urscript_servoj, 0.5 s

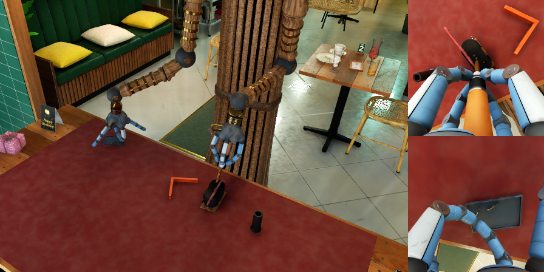R joints 39 1 0 71 0 -72 77, 414 -511 24, -1 1 -100, -43 -90 0, 6, tips 0 -13 163, 146 0 158, 0 12 163, -146 0 157. L joints 9 -24 -16 115 -9 -71 109, 450 158 205, 36 0 -93, 21 -97 8, 24, tips 0 25 178, 21 0 177, -1 -19 177, -22 -3 177. Torso joints 703. Base. Camera 1623 719 1267, -70 -40 -58, -52 85 4
servoj([0.6781, 0.0166, 0.0046, 1.2426, -0.0015, -1.2637, 1.3357]) # right
rq_move(248) # right
set_thumb([0.000, -0.013, 0.163]) # right
set_index([0.146, 0.000, 0.158]) # right
set_middle([0.000, 0.012, 0.163]) # right
set_ring([-0.146, 0.000, 0.157]) # right
servoj([0.1561, -0.4235, -0.2850, 2.0124, -0.1527, -1.2377, 1.9037]) # left
rq_move(223) # left
set_thumb([0.000, 0.025, 0.178]) # left
set_index([0.021, 0.000, 0.177]) # left
set_middle([-0.001, -0.019, 0.177]) # left
set_ring([-0.022, -0.003, 0.177]) # left
set_torso([0.703])
set_base([0.000, 0.000, 0.0000])

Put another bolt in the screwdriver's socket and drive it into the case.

servoj([0.6790, 0.0338, 0.0079, 1.1877, -0.0016, -1.2259, 1.3313]) # right
rq_move(247) # right
set_index([0.147, 0.000, 0.157]) # right
set_middle([0.000, 0.013, 0.163]) # right
set_ring([-0.147, 0.000, 0.157]) # right
servoj([0.1560, -0.4236, -0.2851, 2.0146, -0.1525, -1.2404, 1.9034]) # left
rq_move(242) # left
set_thumb([0.000, 0.000, 0.163]) # left
set_index([-0.012, -0.001, 0.153]) # left
set_middle([-0.001, 0.015, 0.152]) # left
set_ring([0.012, 0.001, 0.154]) # left
set_base([0.000, 0.000, -0.0003])
